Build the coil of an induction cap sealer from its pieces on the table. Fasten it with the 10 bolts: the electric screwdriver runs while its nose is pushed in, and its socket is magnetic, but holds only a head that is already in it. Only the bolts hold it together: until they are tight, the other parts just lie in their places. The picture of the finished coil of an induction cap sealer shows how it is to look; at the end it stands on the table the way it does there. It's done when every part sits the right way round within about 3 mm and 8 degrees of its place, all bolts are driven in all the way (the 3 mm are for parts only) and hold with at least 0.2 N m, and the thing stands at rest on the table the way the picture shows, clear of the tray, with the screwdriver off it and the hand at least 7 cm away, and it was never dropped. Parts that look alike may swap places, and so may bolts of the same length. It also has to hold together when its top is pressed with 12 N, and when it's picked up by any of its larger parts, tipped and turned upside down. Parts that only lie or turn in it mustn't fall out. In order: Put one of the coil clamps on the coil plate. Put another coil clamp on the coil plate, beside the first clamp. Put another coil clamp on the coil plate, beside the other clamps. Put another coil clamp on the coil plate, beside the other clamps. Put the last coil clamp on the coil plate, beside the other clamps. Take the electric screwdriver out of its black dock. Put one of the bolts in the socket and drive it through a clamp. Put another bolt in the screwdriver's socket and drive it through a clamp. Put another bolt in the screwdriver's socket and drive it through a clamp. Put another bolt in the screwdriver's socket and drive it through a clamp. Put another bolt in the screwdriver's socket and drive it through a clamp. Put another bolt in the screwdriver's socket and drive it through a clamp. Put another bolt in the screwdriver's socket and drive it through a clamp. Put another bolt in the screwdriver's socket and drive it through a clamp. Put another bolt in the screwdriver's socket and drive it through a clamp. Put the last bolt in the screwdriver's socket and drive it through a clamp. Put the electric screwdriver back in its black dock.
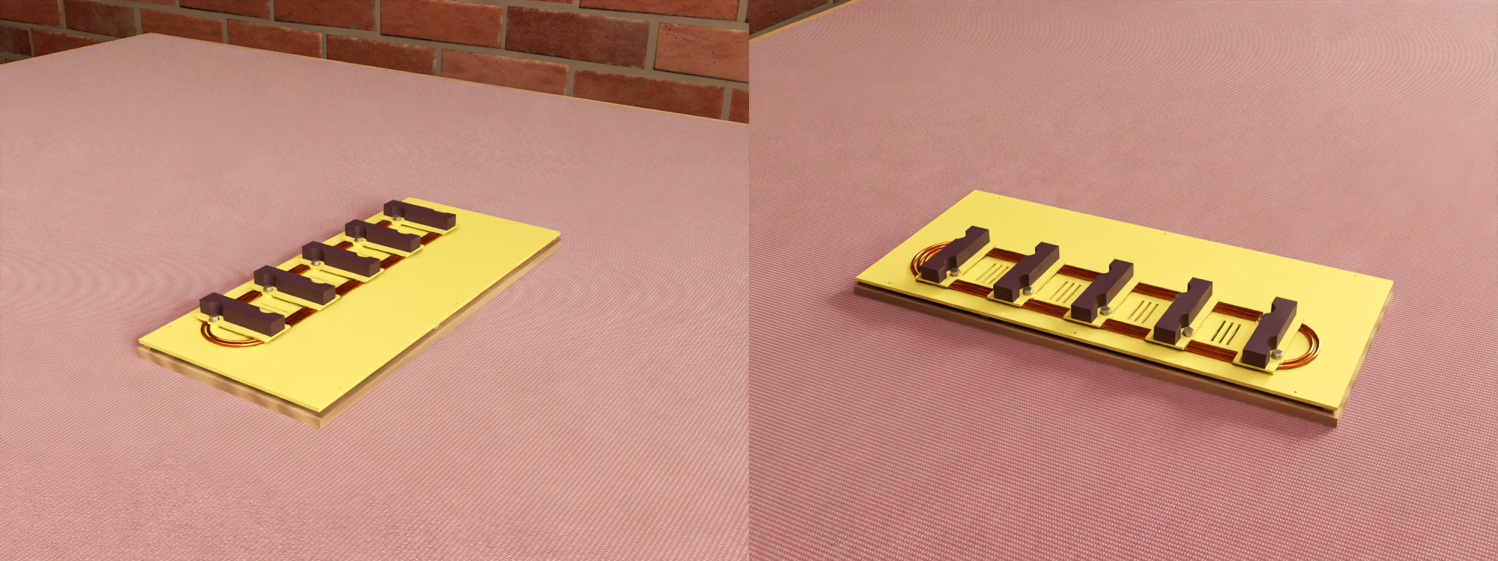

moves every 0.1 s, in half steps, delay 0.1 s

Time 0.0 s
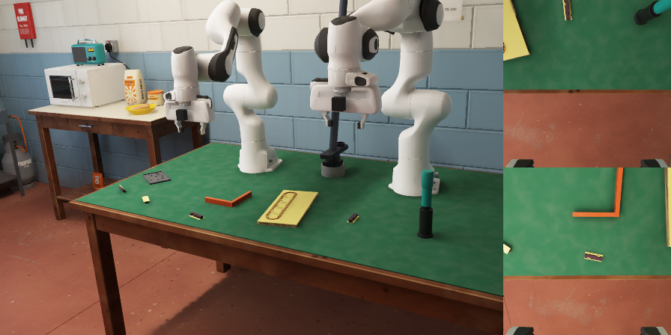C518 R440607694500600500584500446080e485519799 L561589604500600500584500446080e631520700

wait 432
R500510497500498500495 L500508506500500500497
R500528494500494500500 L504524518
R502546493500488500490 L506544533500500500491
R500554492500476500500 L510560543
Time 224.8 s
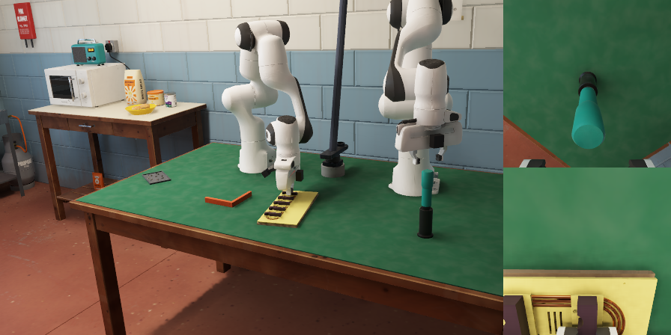C518 R525677715500600500533500595012e508531771 L625622618500600500597500525062e646517722

R500500500500500500512
hold
hold
R500500500500500500497
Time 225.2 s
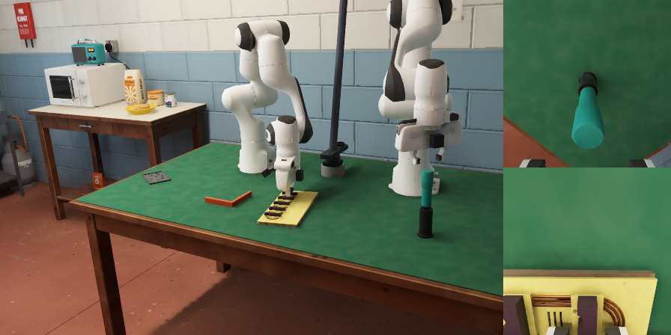C518 R525677715500600500533500595026e508531771 L625622618500600500597500525062e646517722

R499486501 L501512501
R499464501 L501532501
R491448503 L501548501
R476444507 L503554503
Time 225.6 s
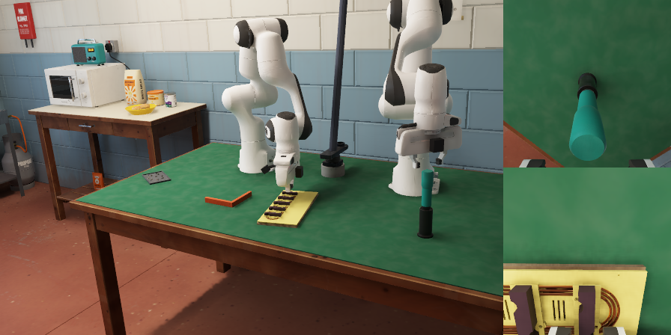C518 R525674715500600500533500595023e507529774 L625626618500600500597500525062e646517720

R452456508500502500503 L501550504500500500500
R428476508500506500500 L500542503500500500460
R408494511503510500500 L500526500500500500460
R397500511501512501494 L500510500500500500460
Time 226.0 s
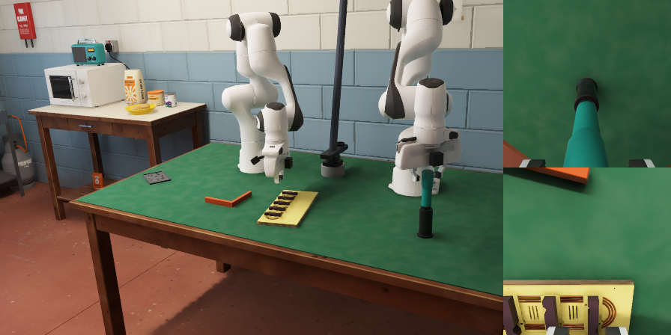C518 R513664717500600500535500594026e500524783 L625637619500600501597500525062e644517713

R395500509500516500500 L500500500500500500460
R399498508500522500493 L500500500500500500460
R404500507500526500500
R404504507501528501500
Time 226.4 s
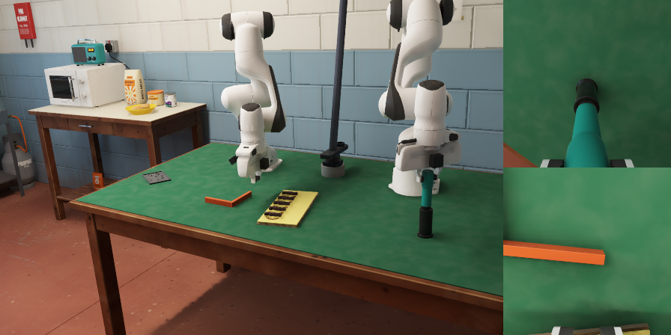C518 R491664719500600500548500588019e494522785 L625637619500600501597500525034e643517712

R401506509501530501500
R396506514499532501500
R396506519499532501500
R398504526500532500503
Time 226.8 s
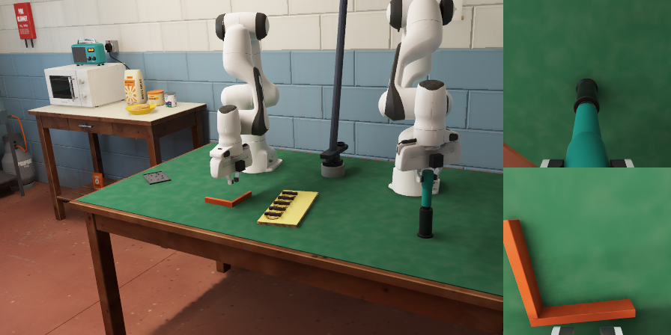C518 R469665721500600500566500575019e488523784 L625637619500600501597500525034e643517712

R402500531501534501500
R407498534501534501497
R410500539500532500500e483502500
R410506548499534501493
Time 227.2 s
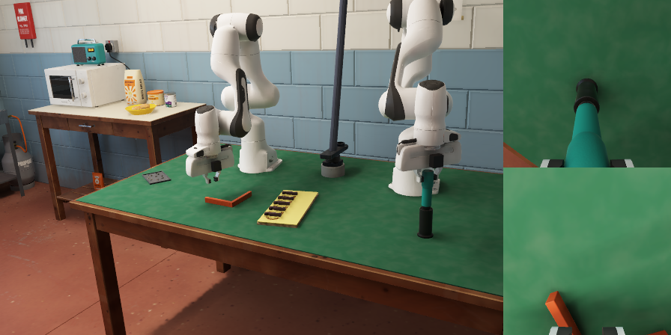C518 R448665728500600500583500556022e482523785 L625637619500600500597500525034e643517712

R413506553500534503500
R417504558501534501500
R422502561500532500500
R427504565500532500500
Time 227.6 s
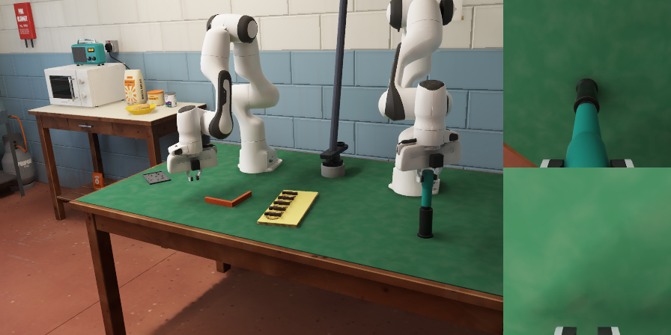C518 R429666740500600500594500533015e478524785 L625637619500600501597500525034e643517712

R428504572501534501500
R428502575501532501497
R432502579500532500507
R438504582500530500500
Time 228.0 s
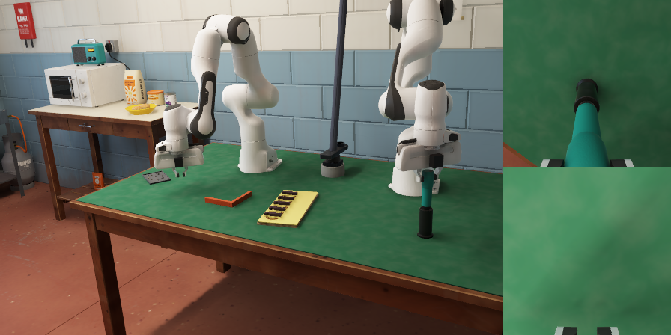C518 R414667755500600500600500510012e472524786 L625637619500600500597500525034e643517712

R442506587501530501500
R443506585501530501500
R443506582501530501500
R442506581500528500500
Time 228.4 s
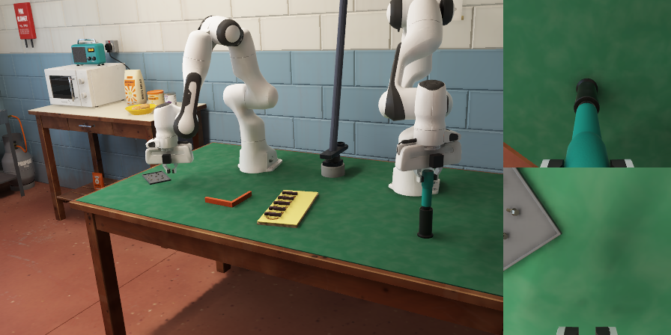C518 R403668771500600500599500490012e466525788 L625637619500600500597500525034e643517712

R443504582500524500503e469514499
R445500587501520501497
R445498587501516501500
R445500587500512500500
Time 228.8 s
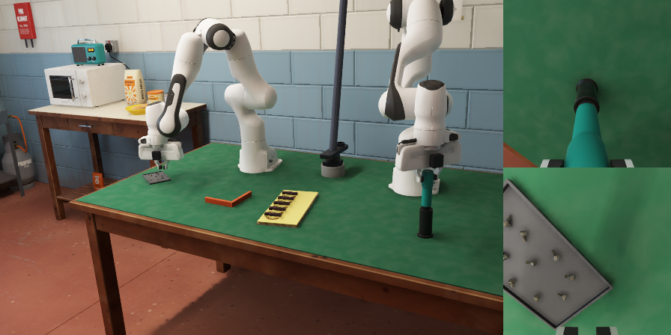C518 R389668792500600500595500470015e459528789 L625637619500600500597500525034e643517712

R453514573500508500500
R465532556
R481544532
R493544513
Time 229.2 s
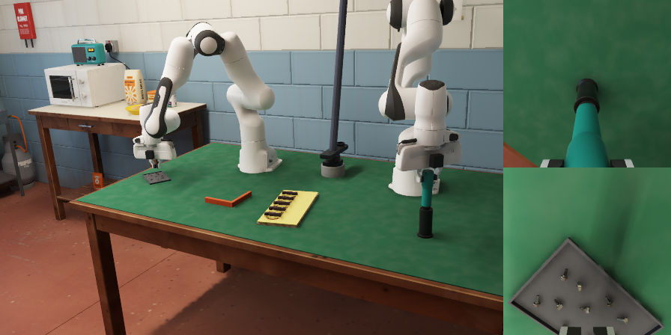C518 R380673806501600500594499465009e450532790 L625637619499600500597500525034e643517712

R499530501
hold
hold
R500500500
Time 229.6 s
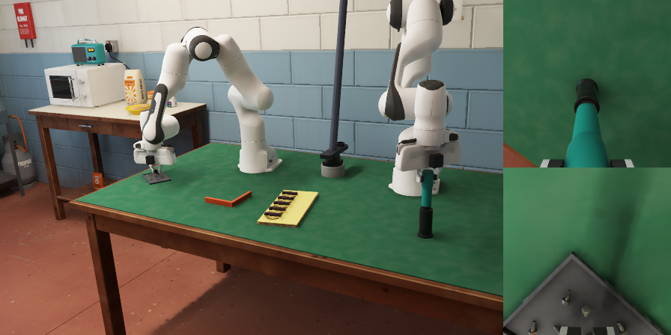C518 R379678807500600500594500465009e444537789 L625637619500600500597500525034e643517712

hold
R500500500
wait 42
R500504500500502500500
R499508501500506500500
